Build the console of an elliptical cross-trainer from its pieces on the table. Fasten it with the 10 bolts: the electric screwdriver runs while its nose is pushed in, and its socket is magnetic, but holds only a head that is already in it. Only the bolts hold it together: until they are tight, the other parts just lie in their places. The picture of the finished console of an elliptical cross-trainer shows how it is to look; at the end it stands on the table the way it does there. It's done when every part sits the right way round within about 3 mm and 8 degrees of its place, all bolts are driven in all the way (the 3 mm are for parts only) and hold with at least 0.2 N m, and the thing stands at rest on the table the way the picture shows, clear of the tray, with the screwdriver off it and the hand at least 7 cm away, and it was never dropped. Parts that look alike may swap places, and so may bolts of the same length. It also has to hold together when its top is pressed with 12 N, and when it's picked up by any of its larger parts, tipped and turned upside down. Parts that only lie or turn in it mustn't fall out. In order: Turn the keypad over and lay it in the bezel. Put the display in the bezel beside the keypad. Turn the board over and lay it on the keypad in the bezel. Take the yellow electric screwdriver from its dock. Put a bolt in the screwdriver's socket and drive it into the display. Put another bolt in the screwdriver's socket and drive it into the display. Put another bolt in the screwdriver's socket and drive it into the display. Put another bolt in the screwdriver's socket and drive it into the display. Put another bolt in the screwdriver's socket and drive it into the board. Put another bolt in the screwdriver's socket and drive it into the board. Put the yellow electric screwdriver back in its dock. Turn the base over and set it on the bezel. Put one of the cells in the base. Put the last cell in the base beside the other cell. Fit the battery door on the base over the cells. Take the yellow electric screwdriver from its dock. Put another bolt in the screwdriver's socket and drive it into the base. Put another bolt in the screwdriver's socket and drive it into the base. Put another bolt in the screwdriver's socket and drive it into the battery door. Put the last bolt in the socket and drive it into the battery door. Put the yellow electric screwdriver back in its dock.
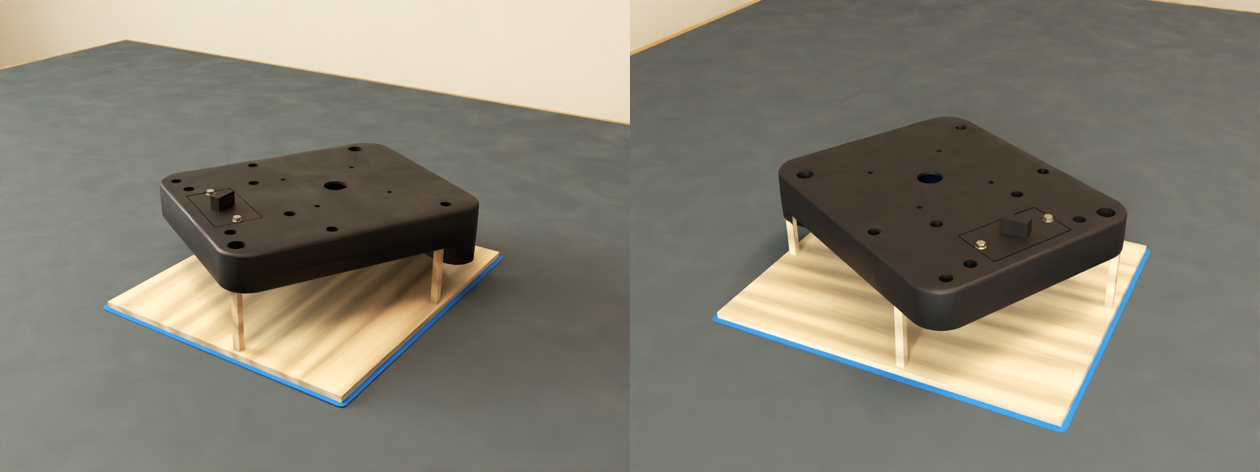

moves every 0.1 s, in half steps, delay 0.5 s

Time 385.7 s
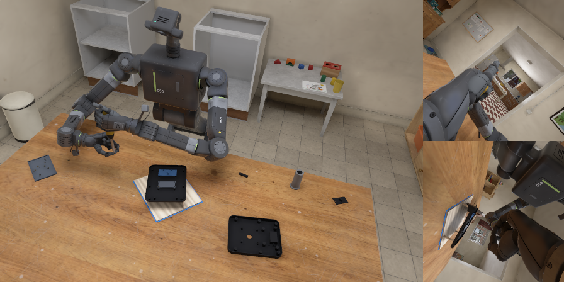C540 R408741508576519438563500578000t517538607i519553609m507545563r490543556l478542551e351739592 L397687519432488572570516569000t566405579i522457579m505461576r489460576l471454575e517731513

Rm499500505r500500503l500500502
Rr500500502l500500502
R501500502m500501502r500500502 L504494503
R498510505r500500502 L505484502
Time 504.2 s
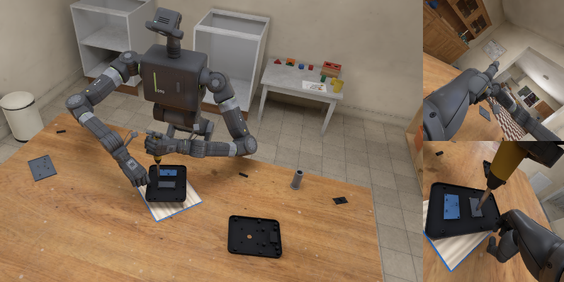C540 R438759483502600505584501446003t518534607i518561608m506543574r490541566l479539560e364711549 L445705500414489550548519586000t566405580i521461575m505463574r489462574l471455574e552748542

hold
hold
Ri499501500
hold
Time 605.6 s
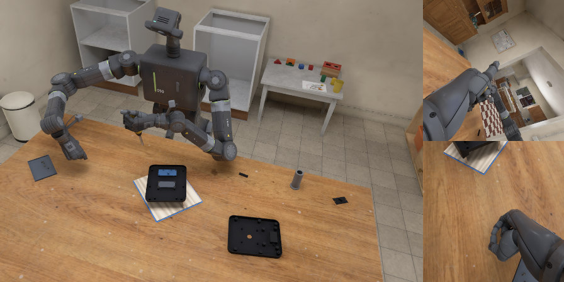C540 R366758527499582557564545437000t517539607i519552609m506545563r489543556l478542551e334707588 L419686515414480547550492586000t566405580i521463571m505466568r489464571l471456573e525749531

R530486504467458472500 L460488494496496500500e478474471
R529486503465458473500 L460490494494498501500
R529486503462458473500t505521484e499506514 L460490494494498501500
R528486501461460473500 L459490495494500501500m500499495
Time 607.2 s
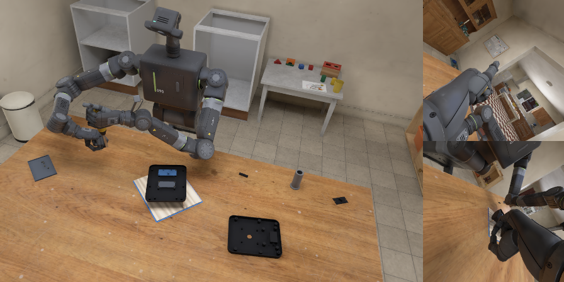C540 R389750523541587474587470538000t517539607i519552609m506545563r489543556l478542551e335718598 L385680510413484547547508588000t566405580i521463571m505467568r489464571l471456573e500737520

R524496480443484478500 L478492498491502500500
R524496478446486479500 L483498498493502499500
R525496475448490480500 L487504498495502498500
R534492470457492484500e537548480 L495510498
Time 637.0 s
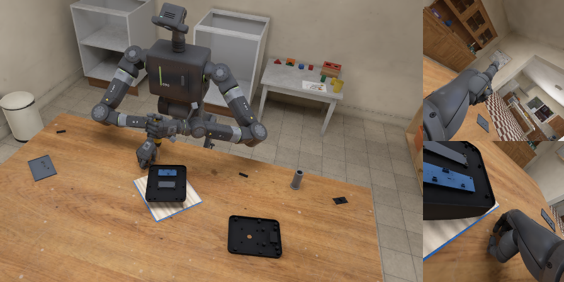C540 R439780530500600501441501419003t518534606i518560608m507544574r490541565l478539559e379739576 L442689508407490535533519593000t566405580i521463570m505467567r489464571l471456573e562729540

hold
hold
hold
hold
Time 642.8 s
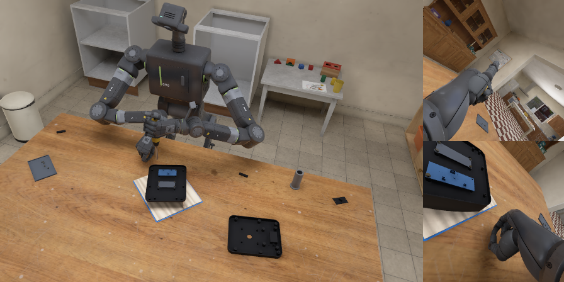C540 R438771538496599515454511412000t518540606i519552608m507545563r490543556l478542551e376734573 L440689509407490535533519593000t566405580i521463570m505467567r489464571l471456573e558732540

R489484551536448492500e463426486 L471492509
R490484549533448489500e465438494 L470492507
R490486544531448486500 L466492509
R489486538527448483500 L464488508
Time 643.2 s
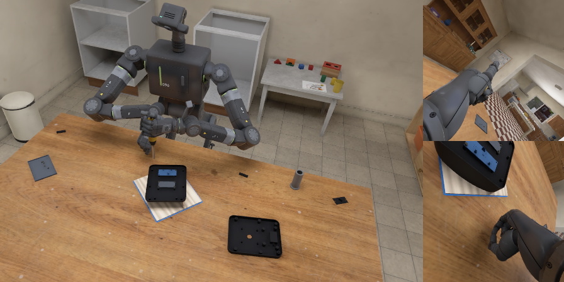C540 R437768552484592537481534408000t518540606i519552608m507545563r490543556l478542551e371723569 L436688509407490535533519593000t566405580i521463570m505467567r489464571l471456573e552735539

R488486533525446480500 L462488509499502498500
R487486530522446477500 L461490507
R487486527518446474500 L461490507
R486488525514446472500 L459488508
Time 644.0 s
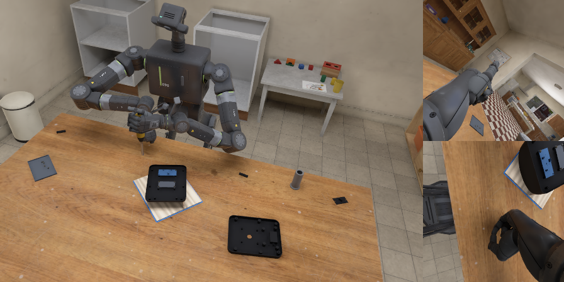C540 R432762568466579551548561438000t518540606i519552608m507545563r490543556l478542551e358710573 L423686511407490536534519592000t566405580i521463570m505467567r489464571l471456573e536741537

R487490500498450462500 L460490510
R487490498495452462500 L460490510
R486492496490454460500 L462490509
R487494493487456459500 L464488508
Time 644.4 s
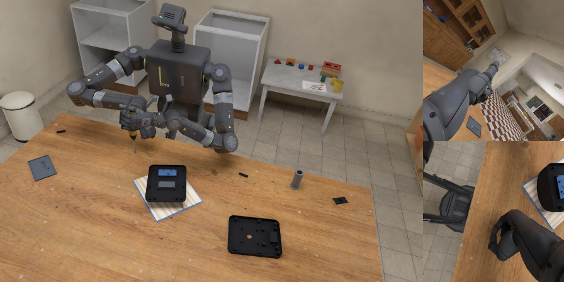C540 R429760571465583544578552464000t518540606i519552608m507545563r490543556l478542551e352711580 L415684513407490536534519592000t566405580i521463570m505467567r489464571l471456573e526742537

R487492489483456459500 L466488509
R487492484480458459500 L466488509499502498500
R487492480475462459500i505481484 L464490508
R486494478474464460500 L461488507
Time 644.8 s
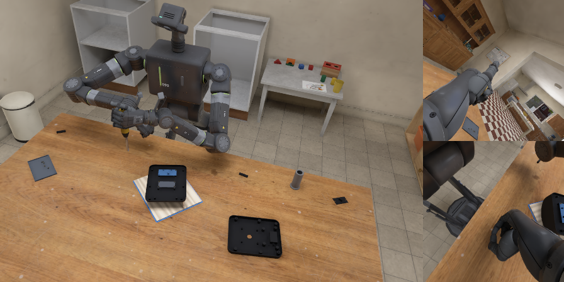C540 R427759570474591532595530492000t518540606i519552608m507545563r490543556l478542551e346711589 L407683514407490536534519592000t566405580i521463570m505467567r489464571l471456573e517743538

R485494476471466459500 L462490509
R486492474468468458500 L464488508
R486490469464470458500 L465490507
R485488467460472460500e494504531 L465490507e467488502
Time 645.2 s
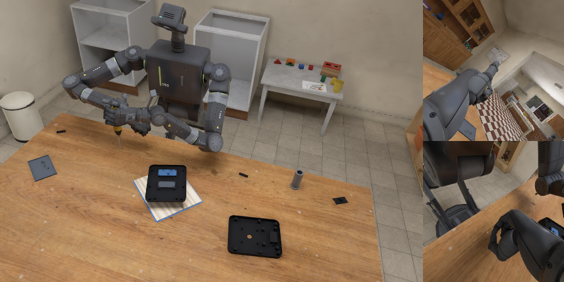C540 R424758567494599516598503519000t518540606i519552608m507545563r490543556l478542551e342713597 L399682516408490537535519592000t566405580i521463570m505467567r489464571l471456573e509742537

R481488465459474461500 L467490506e475482495
R479486461457478462500 L467488506500500500500e480476488
R479488461457480462500 L472490506
R478486460453482464500 L474490507e482482492
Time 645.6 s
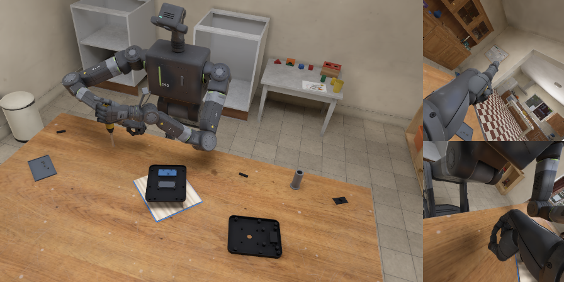C540 R422757561520598498590482541000t518540606i519552608m507545563r490543556l478542551e340714605 L391680517408490537535519592000t566405580i521463570m505467567r489464571l471456573e501740538

R474486455452484465500 L475490509
R471484450450488466500 L479492507e485480490
R469484446448492467500 L480494506
R464484442446494468500 L482496505e491482491
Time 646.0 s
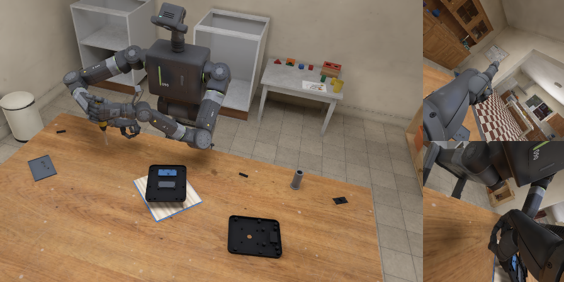C540 R419755553547586478575475561000t518540606i519552608m507545563r490543556l478542551e340716610 L384679518408490537535519592000t566405580i521463570m505467567r489464571l471456573e497737537

R466484441448496471500e527546495 L484502504
R469484442451496472500e538562486 L490506503
R488486445458498477500t503520487e546566475 L495510503499502498500e503496494
R510486447469498485500e547554465 L500508504e508494489
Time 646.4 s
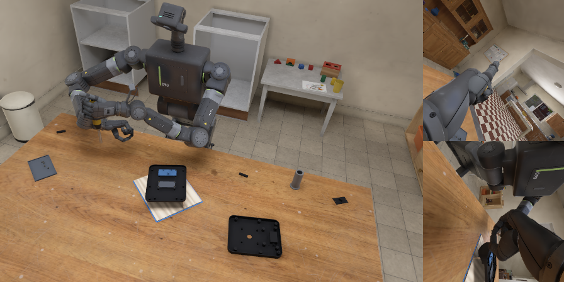C540 R414751543568561459563480575000t518540606i519552608m507545563r490543556l478542551e341720612 L379678519408490537535519592000t566405580i521463570m505467567r489464571l471456573e494734536

R527486458482500492500e543542466 L504506503e510490490
R530490472 L504506503e508494493
R522494486 L502502504
hold
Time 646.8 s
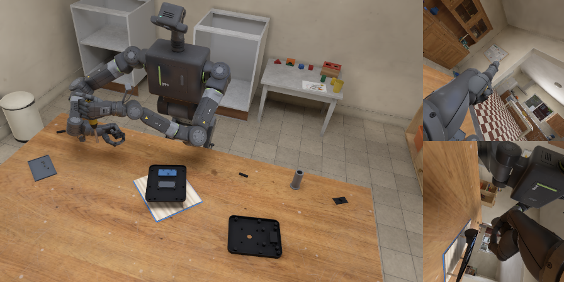C540 R408747531579530446558494581000t518540606i519552608m507545563r490543556l478542551e347731610 L376679519408490537535519592000t566405580i521463570m505467567r489464571l471456573e493733536

L501498502
hold
hold
hold
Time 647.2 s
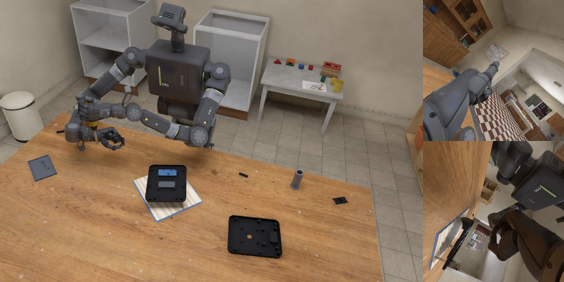C540 R412745523580519443558500582000t517540606i519552608m507545563r490543556l478542551e354736604 L376681520408490538536519591000t566405580i521463570m505467567r489464571l471456573e494732535

hold
hold
hold
hold
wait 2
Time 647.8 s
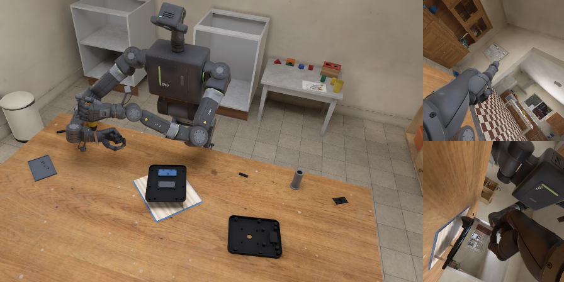C540 R412745523580520443558500582000t517540606i519552608m507545563r490543556l478542551e354736604 L375681520408490538536519591000t566405580i521463570m505467567r489464571l471456573e494732535

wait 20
L514498506
L533502514e523514501
L549506524
L560508531e545530508
L565510533
L567512532
L564510529
L555508527e548520508
Rt503519487 L543508520
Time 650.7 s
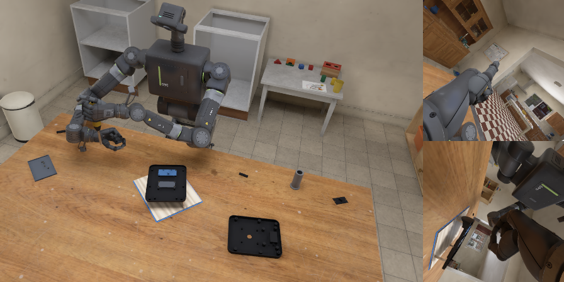C540 R412745523580520443558500582000t517540606i519552608m507545563r490543556l478542551e354736604 L381683522408490538536519592000t566405580i521463570m505467567r489464571l471456573e500737536

Ri505480483 L528510514
L514506509m500498495
hold
hold
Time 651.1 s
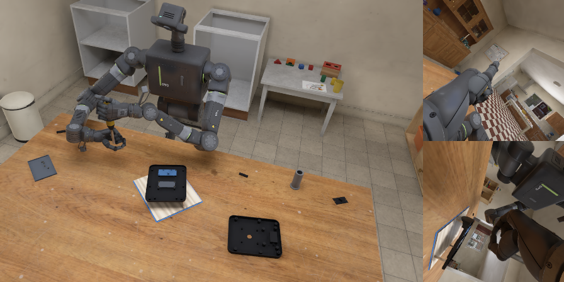C540 R412745523580520443558500582000t517540606i519552608m507545563r490543556l478542551e354736604 L394685528408490538535519592000t566405580i521463570m505467567r489464571l471456573e510743539

hold
hold
hold
hold
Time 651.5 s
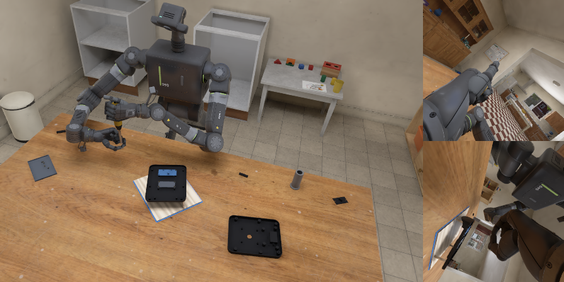C540 R412745523580520443558500582000t517540606i519552608m507545563r490543556l478542551e354736604 L398687530408490538536519592000t566405580i521463570m505467567r489464571l471456573e513745540

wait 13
R504494503
R504488503
R502482504
R502480504
R502484504
R502486504
R503490501
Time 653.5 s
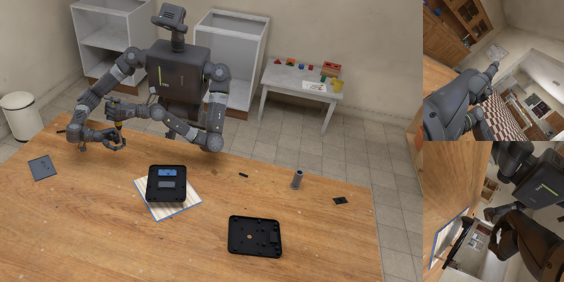C540 R413745523580520443558500582000t517540606i519552608m507545563r490543556l478542551e353736604 L398687530408490538536519591000t566405580i521463570m505467567r489464571l471456573e513745540

R503492501
R503494501
R503494501
R503494501
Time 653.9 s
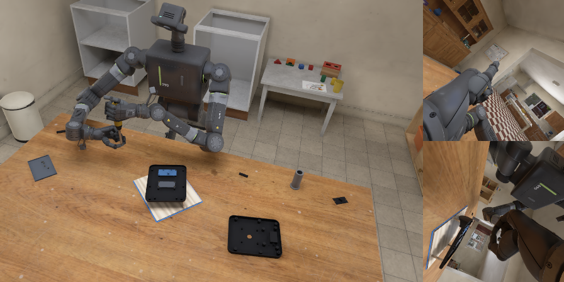C540 R412742523580520443558500581000t517540606i519552608m507545563r490543556l478542551e353735605 L398687530408490538536519591000t566405580i521463570m505467567r489464571l471456573e513745540

R503494501
L504498503
R501494502
hold
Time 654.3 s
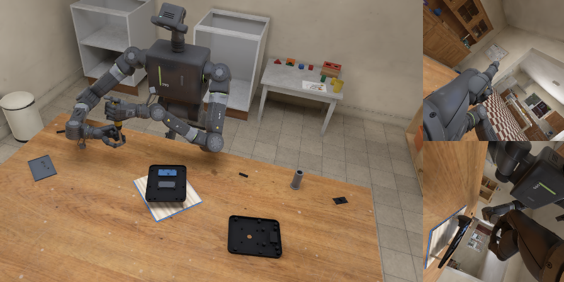C540 R412741523580520443558500581000t517540606i519552608m507545563r490543556l478542551e353735604 L398687530408490538536519591000t566405580i521463570m505467567r489464571l471456573e513745540

R501494502
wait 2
R504496503
Ll500501498
hold
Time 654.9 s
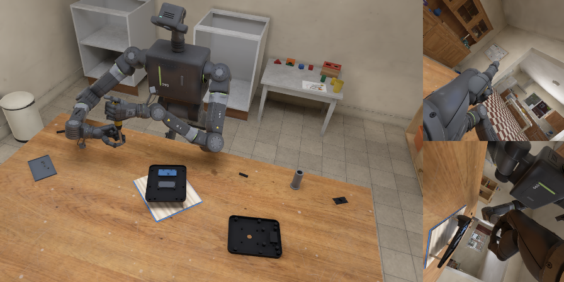C540 R412740523580520443558500582000t518540606i519552608m507545563r490543556l478542551e353735604 L398687530408490538536519591000t566405580i521463570m505467567r489464571l471456573e513745540

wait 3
R503496501500498500500
R502498499500494500500
R501498497500490500500
R501498497501488502500
R503498501501488502500 L503498501i500500496
R502498504501496502500
R500498504500506500500
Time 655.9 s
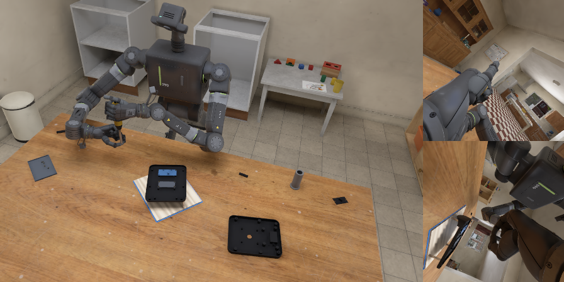C540 R413740523581519444557500582000t518540606i519552608m507545563r490543556l478542551e353735604 L398687530408491538536519591000t566405580i521463570m505467567r489464571l471457573e513745540

R500498504500516500500
R499498503500522500500
R501496502500522500500 Lr500499495
R502496499500516500500
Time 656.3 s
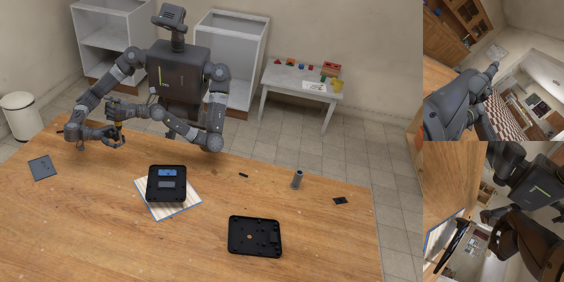C540 R413741523584520450551500586000t518540606i519552608m507545563r490543556l478542551e354735600 L398688530408491538536519591000t566405580i521464570m505467567r489464571l471457573e513745540

R502498499500504500500
R502498499498494501500
R503498501498488501500
R503498501501488502500
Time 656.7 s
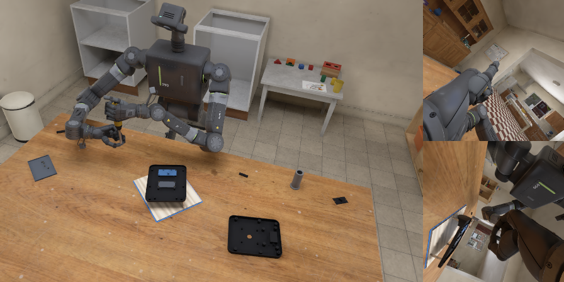C540 R412740523578519440561500579000t517540606i519552608m507545563r490543556l478542551e353736606 L398688530408490538536519592000t566405580i521464570m505467567r489464571l471457573e513745541

hold
R501500502500496500500
R502500504
Ri505480482
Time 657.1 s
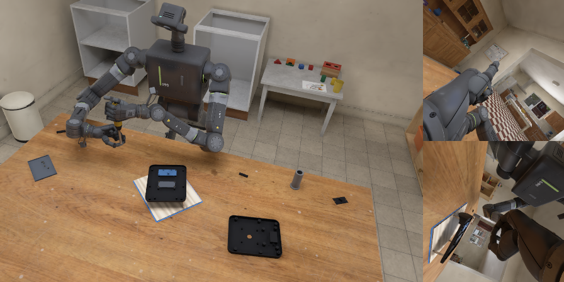C540 R412740522578519441560500580000t517540607i519552608m507545563r490543556l478542551e353736605 L398688530408490538536519591000t566405580i521464570m505467567r489464571l471457573e513745540

hold
hold
hold
hold
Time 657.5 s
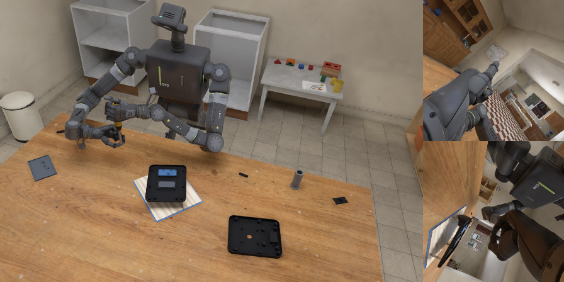C540 R412741523580519444557500582000t517540606i519552608m507545563r490543556l478542551e353736604 L398688530408490538536519591000t566405580i521464570m505467567r489464571l471457573e513745541

hold
hold
Lm500498495
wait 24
Rt503519488
hold
hold
hold
hold
hold
hold
hold
hold
hold
hold
hold
hold
hold
hold
hold
hold
hold
hold
hold
hold
R503498501
Rt502511494i503488491
Rt500501499i500499499
Rt500499500i500501500
Rt500498500i500502500
R504498503t500497500i500502500
Rt500497500i500503500
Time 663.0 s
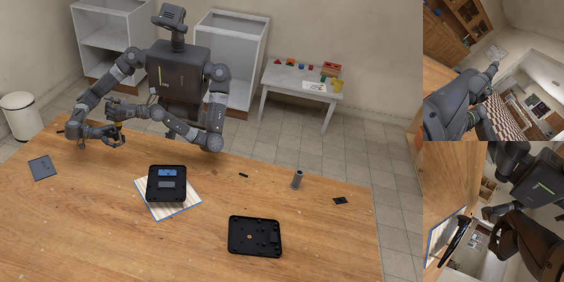C540 R412740523580519444557500582000t517540607i519552608m507545563r490543556l478542551e353736604 L398688530408490538536519592000t566405580i521464570m505467567r489464571l471457573e513745541

Rt500494500i499507500m500499505r500498503l500500502
Rt500496500m500498507r500498506l501498505
Rt500498500m500498507r500500505l501497505
Rm499500506r500500503l501498504
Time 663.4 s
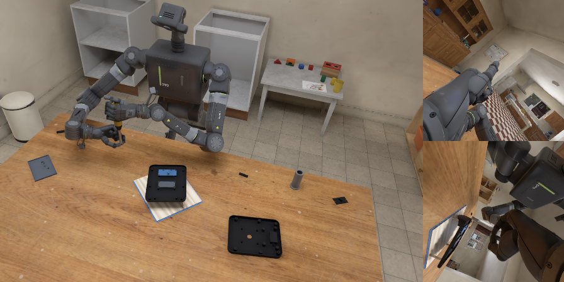C540 R412741523580519444557500582000t517538607i519553608m507545563r490543556l478542551e353736604 L398687530408490538536519591000t566405580i521464570m505467567r489464571l471457573e513745540

Rm499501504r500500502l500500503
Rm500500502r500500502l500500502
R501502502m500500502r500500502l500500502 L503494501
R496514505r500500502 L503488501
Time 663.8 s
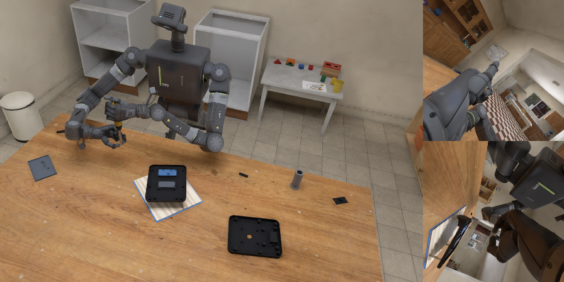C540 R412741523580519444557500582003t517533607i518560608m507543568r490541560l478541554e353736604 L398687530408490538536519591000t566405580i521464570m505467567r489464571l471457573e513745540

R487518509503502501500m500501501e502510512 L507482501
R474512519509506504500r500499501 L516478496
R477504512519512510500r500499501 L530486488e528486485
R506504490530520518500e492488502 L544498481
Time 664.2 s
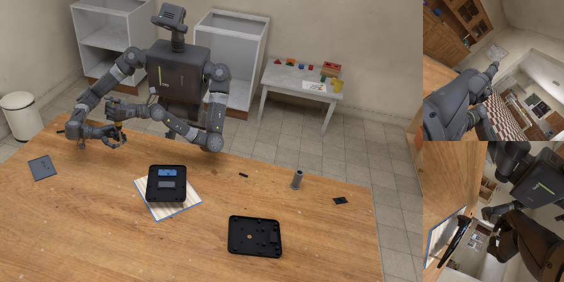C540 R412741523580519444557500582004t517533606i518561608m506543573r490541563l478539558e353736604 L398687530408490538536519591000t566405580i521464570m505467567r489464571l471457573e513745540

R533508464541526521500 L556514477500498500500
R549510451545528524500 L564522470e577494495
R547508448545530524500 L565522469
R546508450545530524500 L564520470
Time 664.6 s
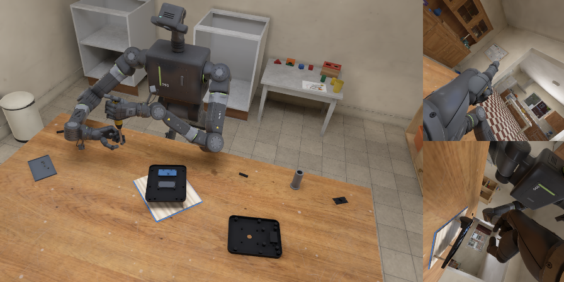C540 R408744525579523442559498580004t517533606i518561608m506544574r490541565l478539559e352736608 L400685529408490538536519592000t566405580i521464570m505467567r489464571l471457573e515743538

R546508450546530523500 L564522472
R547506452546530523500 L565522474497498499500
R548508449546530525500 L565522474
R547510448546530525500 L563520473
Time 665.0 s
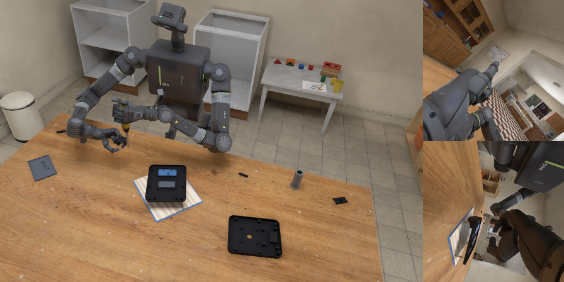C540 R413747518564548440573487567004t517533607i518561608m506544574r490540566l478539559e353733601 L410688524408490537535518592000t566405580i521464570m505467567r489464571l471457573e529742538

R546510446545530524500 L562520471
R546510446546530523500 L562520471
R546510446545530524500 L558520473499498498500
R544512447545530524500 L554520478
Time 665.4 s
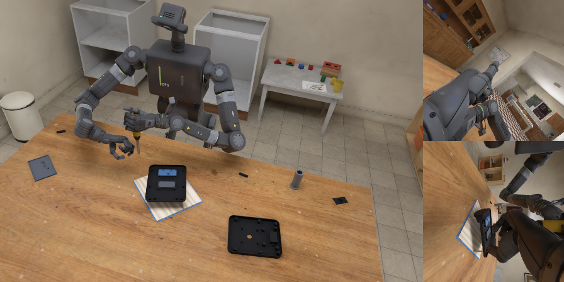C540 R421750508543574449587482546004t517533607i518561608m506544574r490540566l478539559e357729588 L422693518407490536534519592000t566405580i521464570m505467567r489464571l471457573e544739539

R541514446543528525500 L543522483
R539518450541526521500e586444424 L532528487
R531526461532522517500 L516530491
R516540480517514511500 L505530497
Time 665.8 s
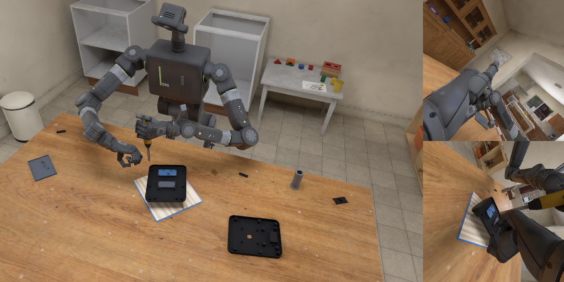C540 R429753498522593469596486524004t517533607i518561608m506544574r490540566l478539559e367722571 L434697512407490536534519592000t566405580i521464570m505467567r489464571l471457573e558732540

R506546494507506505500 L499524503
R499540503 L497518504
R499524503 L497510504
hold
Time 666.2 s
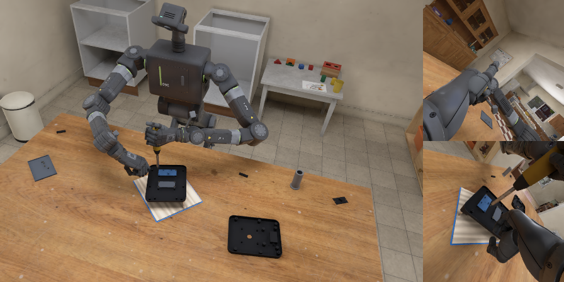C540 R436757489504600495600497503004t517533607i518561608m506544574r490540566l478539559e383712557 L442703509407490535533519593000t566405580i521464570m505467567r489464571l471457573e565728542

R501502502
hold
hold
Ri499502501
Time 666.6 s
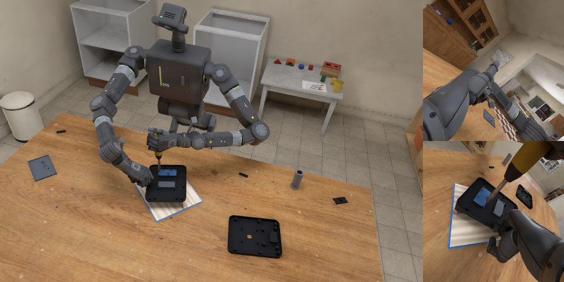C540 R438765487500600501600500499004t517533607i518561608m506544574r490540566l478539559e387714556 L442708508407490535533519593000t566405580i521464570m505467567r489464571l471457573e565729543

hold
hold
Ri499503501
hold
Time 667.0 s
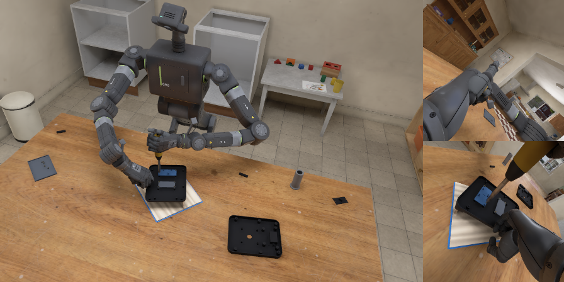C540 R438766487500600500600500499003t517534606i518560607m506544574r490540566l478539559e388714556 L442708508407490535533519593000t566405580i521464570m505467567r489464571l471457573e565729543

hold
Ri499503502
hold
hold
hold
hold
Ri499503503
hold
Ri499504503
hold
Ri499504502
R499502503
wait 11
L497498504
Ri499504501 L497502504
L496504505
L496506502
Ri499504502 L496504502
L496506502
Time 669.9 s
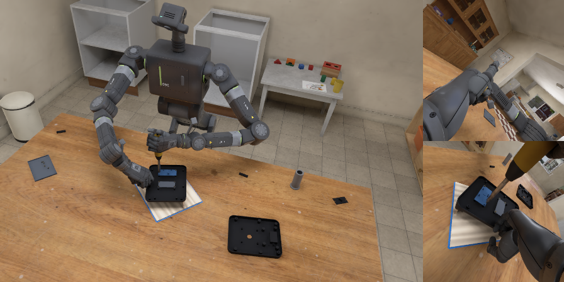C540 R438766487500600500600500499004t517534606i518560608m506544574r490540566l478539559e388715556 L442708508407490535533519593000t566405580i521464570m505467567r489464571l471457573e565729543

L497506504
L499506503
L499504503
Lm500498495
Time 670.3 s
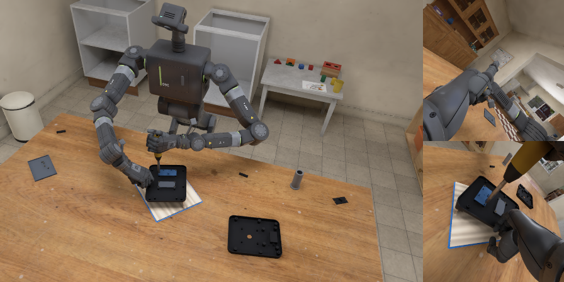C540 R438766487500600500600500499004t517533606i518561607m506544574r490540566l478539559e388715556 L442710508407490535533519593000t566405580i521464570m505467567r489464571l471457573e565730543

hold
hold
Ri499503503
hold
